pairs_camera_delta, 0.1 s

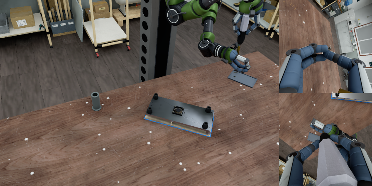R 453 -270 1086, 1 73 69, -99 -10 12, 19, tips 0 -19 145, 12 19 146, -12 16 146. L 525 -113 1189, 79 60 -12, 1 -21 -98, 0, tips 0 3 128, 12 -3 131, -12 -4 130. Base. Camera 1683, 2 -73 -68

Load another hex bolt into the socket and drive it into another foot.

R: position x=-4 y=+2 z=+0 rotation rx=-0.5 ry=-1.3 rz=+1.5 grip=-15 thumb thumb_x=+0 thumb_y=+30 thumb_z=-15 index index_x=+0 index_y=-23 index_z=-12 middle middle_x=+0 middle_y=-20 middle_z=-9 | L: position x=+17 y=-7 z=+40 rotation rx=+5.0 ry=-15.7 rz=+8.0 thumb thumb_x=+0 thumb_y=-1 thumb_z=+0 index index_x=+0 index_y=+2 index_z=-1 middle middle_x=+0 middle_y=+2 middle_z=-1 | base forward=+0 left=+0 turn_left=+0.0
